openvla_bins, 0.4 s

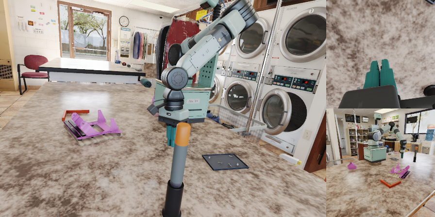R 34 118 629, -1 97 24, 76 16 -63, 6. Camera 371, 10 -95 -28

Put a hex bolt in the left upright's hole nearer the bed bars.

61 106 129 131 58 116 1
